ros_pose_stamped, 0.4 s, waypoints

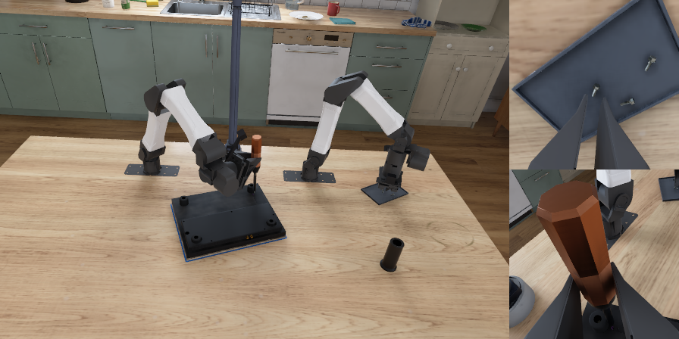R 216 82 185, -63 69 -35, 74 67 -1, 31. L 144 562 29, 0 0 -100, 31 95 0, 13. Camera 1206 47 850, -81 3 -58, 0 100 5
right_pose: {position: {x: 0.2160, y: 0.0815, z: 0.1854}, orientation: {x: -0.333, y: -0.752, z: -0.228, w: 0.522}}
right_gripper: {position: 0.0314}
left_pose: {position: {x: 0.1438, y: 0.5623, z: 0.0287}, orientation: {x: 0.156, y: 0.988, z: 0.001, w: 0.000}}
left_gripper: {position: 0.0135}

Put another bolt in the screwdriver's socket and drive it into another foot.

right_pose: {position: {x: 0.2153, y: 0.0792, z: 0.1867}, orientation: {x: -0.329, y: -0.757, z: -0.226, w: 0.518}}
right_gripper: {position: 0.0215}
left_pose: {position: {x: 0.1441, y: 0.5622, z: 0.0291}, orientation: {x: 0.155, y: 0.988, z: 0.001, w: 0.000}}
